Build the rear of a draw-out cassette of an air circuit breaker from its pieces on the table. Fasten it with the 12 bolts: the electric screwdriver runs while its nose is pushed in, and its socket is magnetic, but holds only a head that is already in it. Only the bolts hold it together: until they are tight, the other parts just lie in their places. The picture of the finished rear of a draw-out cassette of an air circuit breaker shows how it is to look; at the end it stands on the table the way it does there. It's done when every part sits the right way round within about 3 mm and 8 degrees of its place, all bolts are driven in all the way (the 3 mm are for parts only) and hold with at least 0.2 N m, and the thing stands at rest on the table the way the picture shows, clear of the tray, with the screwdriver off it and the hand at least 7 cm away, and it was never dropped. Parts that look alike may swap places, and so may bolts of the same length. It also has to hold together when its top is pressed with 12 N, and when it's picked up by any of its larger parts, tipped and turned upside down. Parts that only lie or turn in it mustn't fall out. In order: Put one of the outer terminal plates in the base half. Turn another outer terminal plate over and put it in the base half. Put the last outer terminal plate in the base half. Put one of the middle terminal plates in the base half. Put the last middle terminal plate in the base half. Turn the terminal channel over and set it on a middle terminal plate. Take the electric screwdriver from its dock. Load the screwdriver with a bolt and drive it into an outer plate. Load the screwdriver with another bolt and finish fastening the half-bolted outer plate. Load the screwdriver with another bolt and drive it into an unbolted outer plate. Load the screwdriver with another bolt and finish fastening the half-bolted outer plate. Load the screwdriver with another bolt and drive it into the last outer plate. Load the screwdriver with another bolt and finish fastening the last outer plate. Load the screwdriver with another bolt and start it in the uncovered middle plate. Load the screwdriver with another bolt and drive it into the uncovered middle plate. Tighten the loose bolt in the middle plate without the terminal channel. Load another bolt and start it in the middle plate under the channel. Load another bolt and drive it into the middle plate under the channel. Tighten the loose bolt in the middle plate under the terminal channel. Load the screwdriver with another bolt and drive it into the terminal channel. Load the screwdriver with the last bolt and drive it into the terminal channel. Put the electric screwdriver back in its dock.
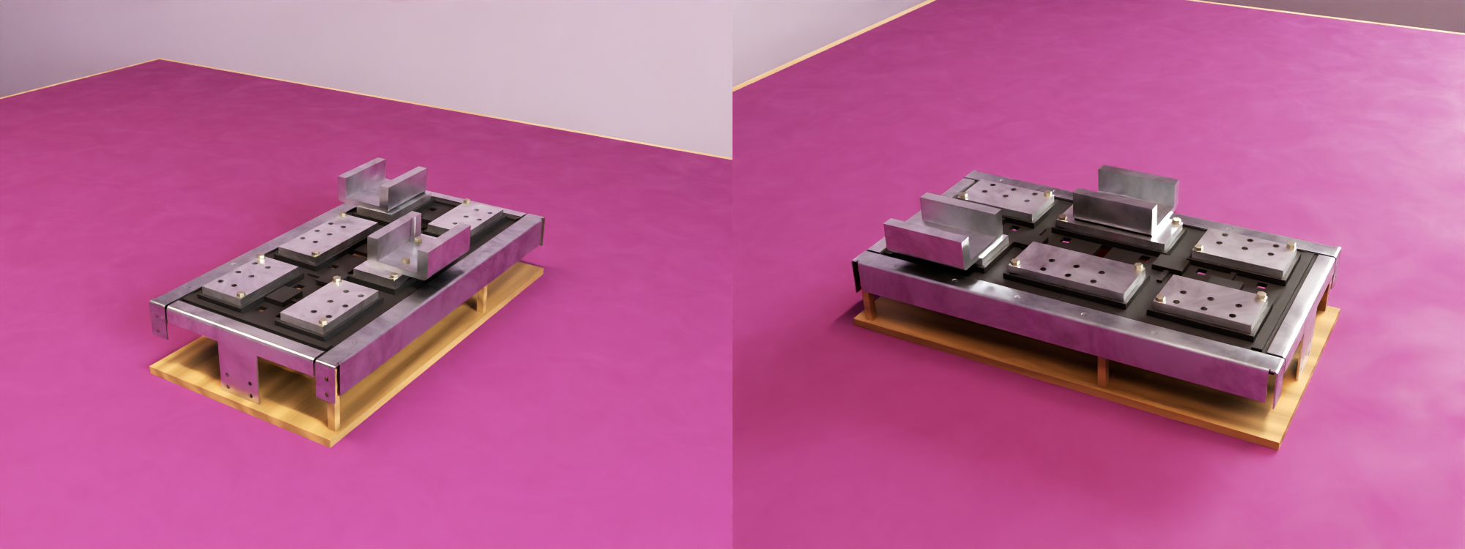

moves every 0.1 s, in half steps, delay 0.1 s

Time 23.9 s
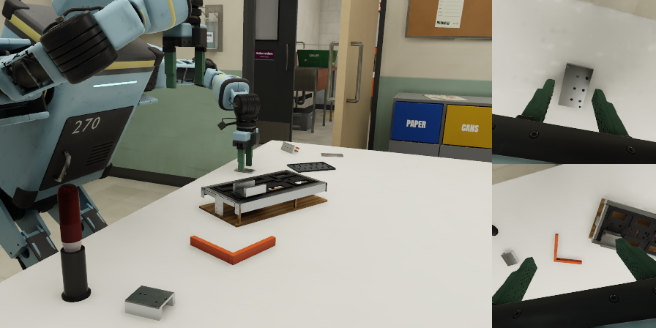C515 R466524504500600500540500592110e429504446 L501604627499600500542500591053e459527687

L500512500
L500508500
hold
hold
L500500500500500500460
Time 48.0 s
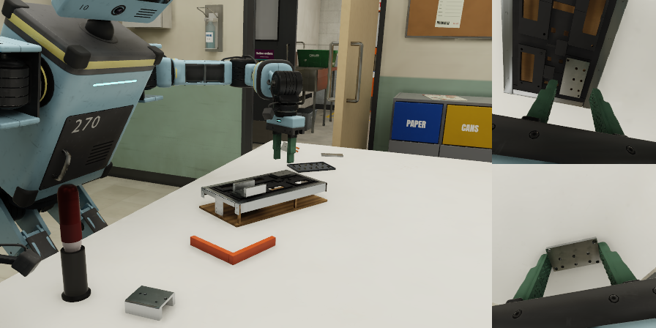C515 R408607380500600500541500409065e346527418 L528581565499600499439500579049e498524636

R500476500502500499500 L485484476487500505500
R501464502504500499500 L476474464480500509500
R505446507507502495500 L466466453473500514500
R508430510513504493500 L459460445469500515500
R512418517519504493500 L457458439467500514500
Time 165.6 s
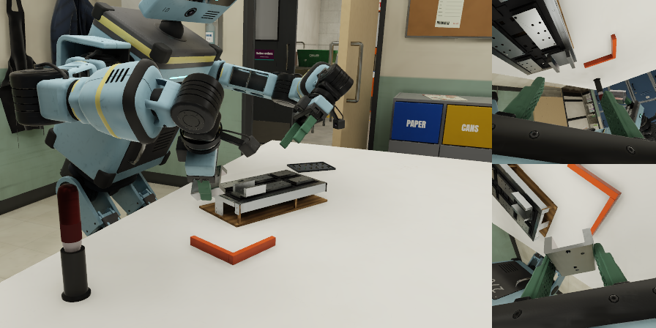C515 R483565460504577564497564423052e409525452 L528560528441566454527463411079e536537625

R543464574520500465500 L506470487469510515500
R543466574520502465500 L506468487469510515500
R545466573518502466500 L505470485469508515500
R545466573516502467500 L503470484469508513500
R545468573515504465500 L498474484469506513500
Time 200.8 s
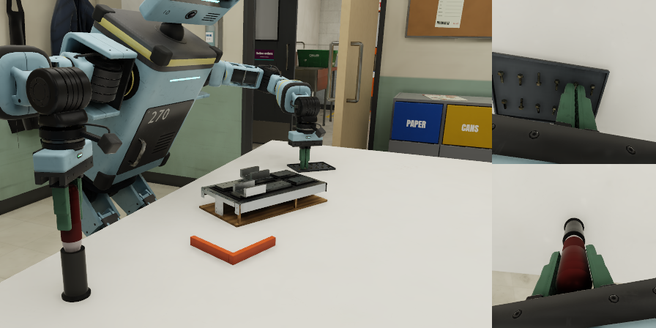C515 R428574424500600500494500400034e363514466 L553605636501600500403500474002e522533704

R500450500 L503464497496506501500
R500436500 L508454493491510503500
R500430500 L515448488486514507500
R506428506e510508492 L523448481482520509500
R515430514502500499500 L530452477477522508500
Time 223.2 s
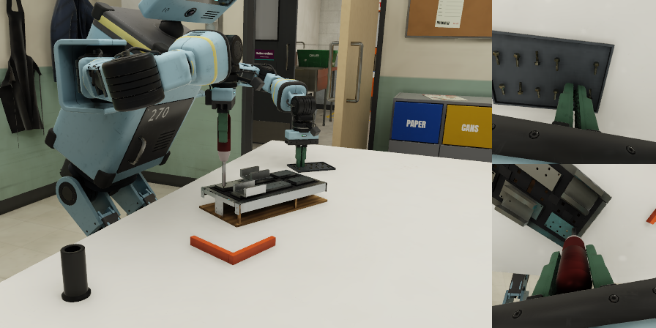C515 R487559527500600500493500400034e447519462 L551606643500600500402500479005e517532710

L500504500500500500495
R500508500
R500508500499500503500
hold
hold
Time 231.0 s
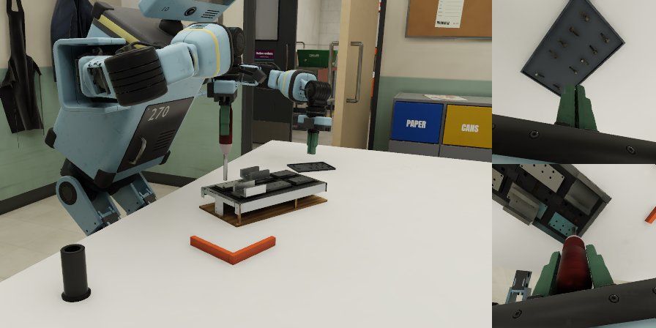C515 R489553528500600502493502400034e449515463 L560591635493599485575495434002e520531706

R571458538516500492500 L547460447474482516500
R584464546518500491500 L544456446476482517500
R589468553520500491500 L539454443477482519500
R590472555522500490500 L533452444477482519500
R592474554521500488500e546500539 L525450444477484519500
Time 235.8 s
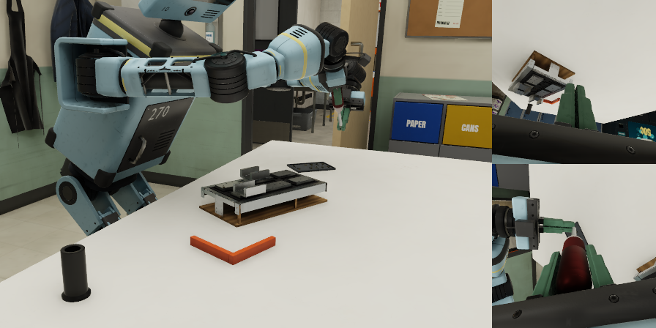C515 R568538583526575561503563422034e489519514 L576565606475578443592500460002e532531687

L499492492
R500498500502500499500 L497492492
L498494494
L499494496
R498498501
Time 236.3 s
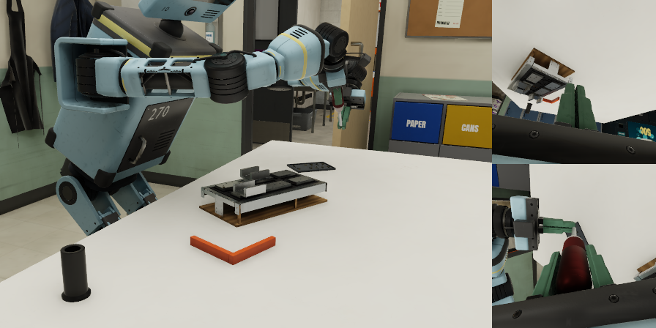C515 R568537583526574561503563422034e489519514 L576563604475579443592500460002e533530686

L497496499498500501500
hold
L499498498
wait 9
L501498497
L503500497
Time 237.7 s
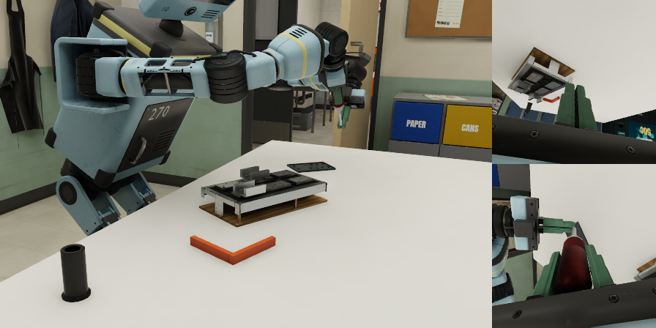C515 R568537583526574561503563422034e488519513 L576563604475578443592500460002e533530686

hold
L499498498
L497494497
L494492496
L495490493
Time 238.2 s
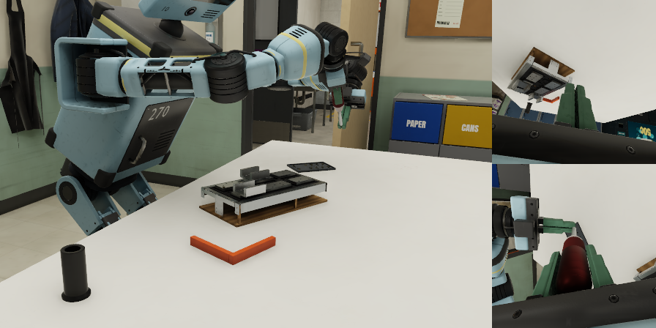C515 R568537583527574561503563422034e488519513 L576563604475578443592500460002e533530686

L497490492
L497490492
hold
L499498498
L501504504
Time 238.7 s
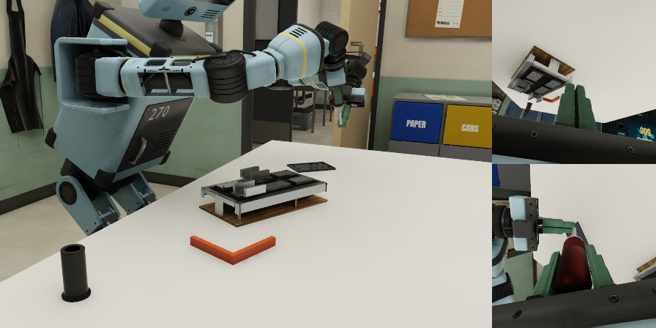C515 R568537583526574561503563422034e488519513 L576562603475579443592500460002e533529686

hold
hold
hold
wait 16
L501500497500500500514
L501500497500500500510
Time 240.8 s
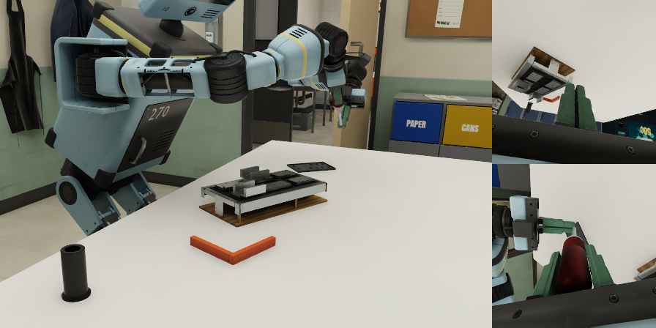C515 R568537583527574561503563422034e488519513 L576562604475578443592500460002e533530686

hold
L498500501
L499498503
L502492506
R499496498 L504486511499502498500
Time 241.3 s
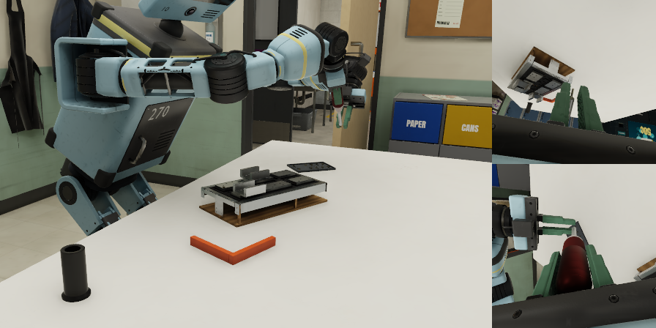C515 R568537583526574562503563422034e489519514 L576562604475578443592500460012e533530686

R495492493498500501500 L504480518500506494500
R488482485496500501500 L505482526500512489500
R477470476492500503500 L504484530499518485500
R460460465489500506500 L501490532500524483500
R442456457486500507500 L496498529501528478500
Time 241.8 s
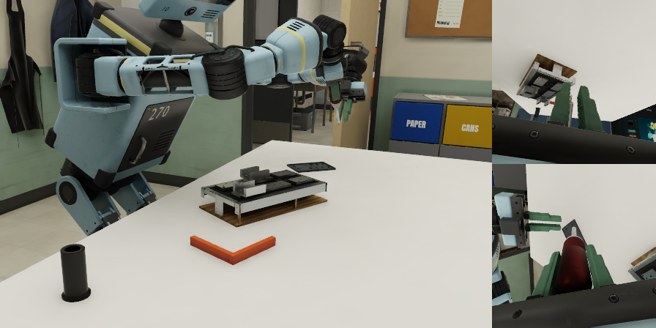C515 R564533579525577558502560420034e488517511 L578558610476580445586492450012e532528688

R427462450482500509500 L492506526500530477500
R416474449480500509500 L489512527501530478500
R409484452478500510500 L488514526501530478500
R405494453479500512500 L488516526503530478500
R403500454479500512500 L487518524503532478500
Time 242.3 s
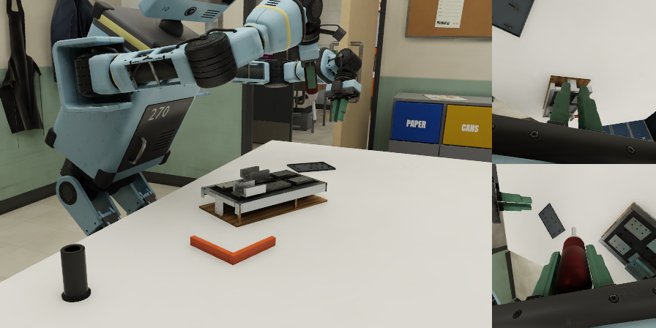C515 R543526566519589543498544410034e481509497 L575560617479586453566476429012e530528693

R400510453479500512500 L487520522501532480500
R400516453479500512500 L488520521502532482500
R404522456479500512500 L488518519504532482500
R404530458478498510500 L486520520504532482500
R405538460479498512500 L486522520502532482500
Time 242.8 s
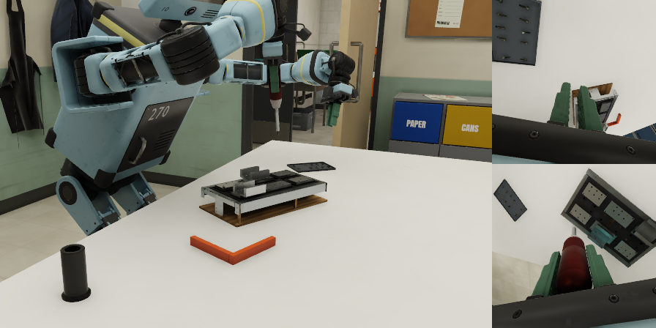C515 R517530553510597524494524403034e471507483 L571565623483591461536469412012e527528697

R410548462479500512500 L486522520502534482500
R421556469481500511500e471506472 L486520520502534482500
R436562476483500510500 L485520518503534484500e490496514
R455562480484500508500 L486520520505534485500
R472556487487500507500 L487518517505534485500
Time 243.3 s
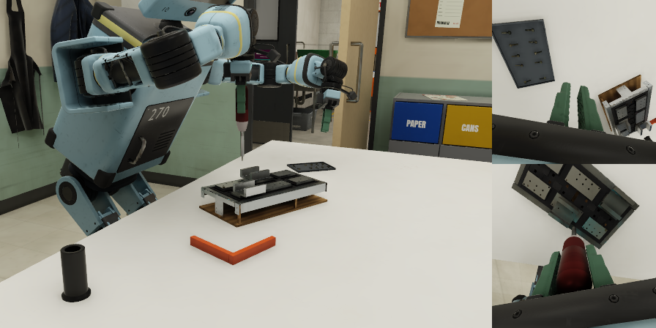C515 R497544544502600505494506400034e463509474 L567571628486594469501469405012e524529701

R485548493493500505500 L487526517505534485500
R495532498 L489524517503534486500
R497518499 L489524517504534488500
R498508501 L488524515506536487500
R500502500 L486524515506536487500
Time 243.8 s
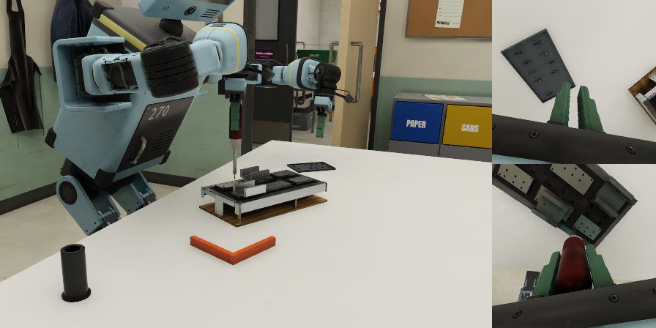C515 R494555543500600501493501400034e463513473 L564577632490597478467475409012e522530704

L488524515507534489500
L490524514507534489500
L490524514506536492500
R500498500498500501500 L490526514506536492500
L490526512507536491500
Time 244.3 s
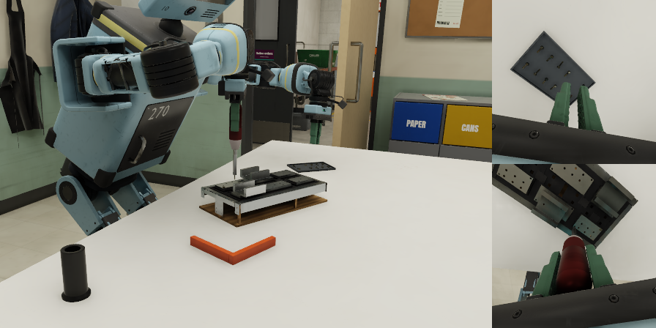C515 R494555543499600501493501400034e463514473 L561584636493599486436485424012e520531706

L489528510507536491500
L493528509508536493500
L495528510508536493500
L495530510508534493500
L494532508509532495500
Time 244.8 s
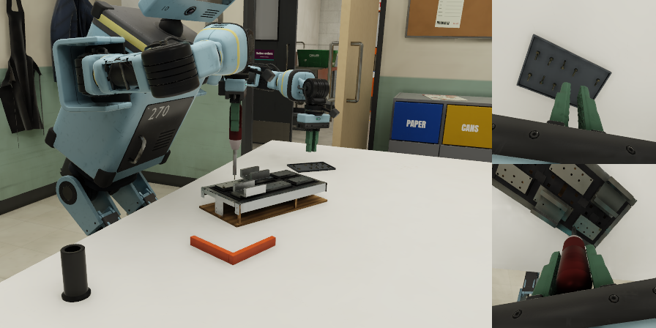C515 R494555543499600500494500400034e463513473 L559592639498600495414496450012e519532707

L497532503507526495500e505502496
L498530501503518497500
L501524502502510499500
L501518502502504499500
L500512500500502500500
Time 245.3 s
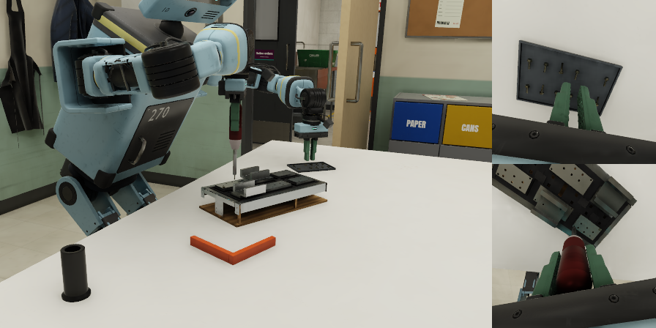C515 R494555543499600500493500400034e463514473 L559600640500600500406500466012e520534706

hold
hold
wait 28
L500502500
L499504498
L499508498
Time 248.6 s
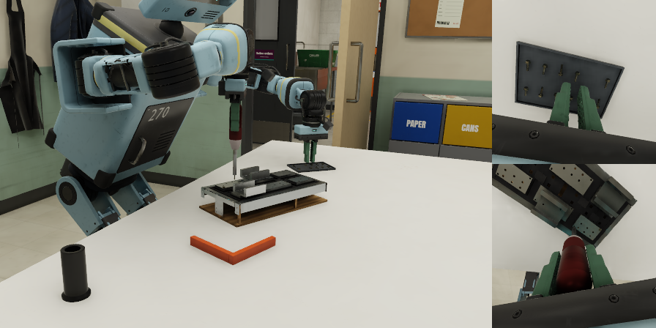C515 R494555543499600500494500400034e463514473 L558601640500600500406500467012e520534706

R500502500 L501512497
L501516496
R499504498 L501518496502498499500
L501514497
R500504500 L499508498
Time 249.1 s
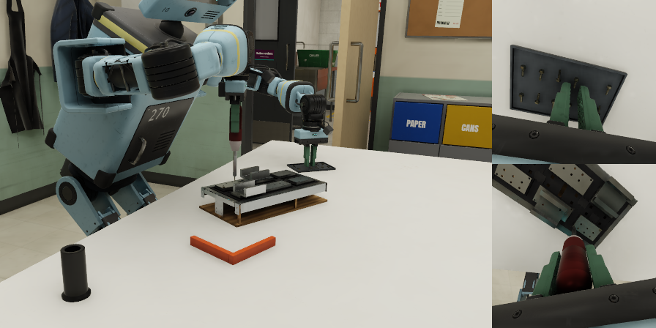C515 R494556542499600500493500400034e463514473 L559605639500600501406500466012e521536705

L498504501
hold
R498498501 L500502500
hold
L500500500
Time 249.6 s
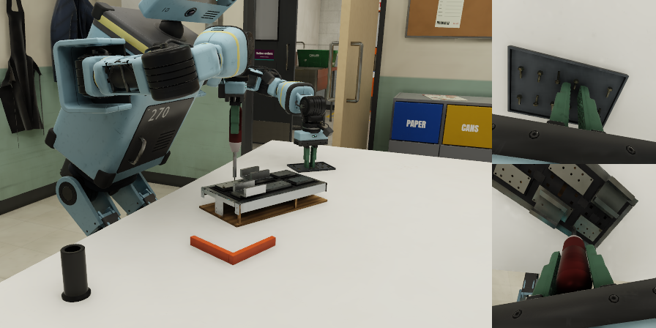C515 R494557542499600500494500400034e463515473 L559605639500600501406500466012e521536704

R500498500
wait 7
L500500500500500500495
R500502500
R503506501
R501508502
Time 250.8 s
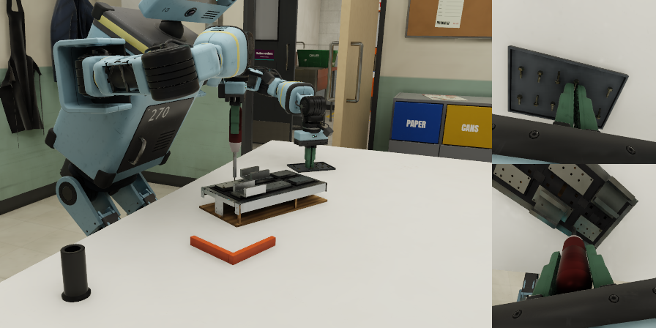C515 R494557542499600500493500400034e463515473 L559605639500600501406500466004e521536704

R499510503
R498510501 L501500496
R500512500502500499500 L500500494
R500512500 L501502496
R502512499
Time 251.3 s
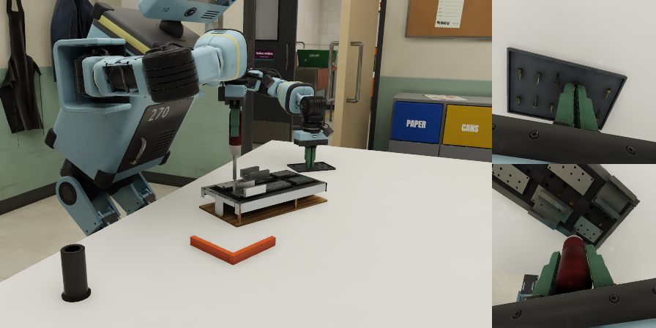C515 R494559543500600500493500400034e463516473 L558605638500600501406500466004e521537704

L503504501
L503504501500500500495
L500504500
hold
hold
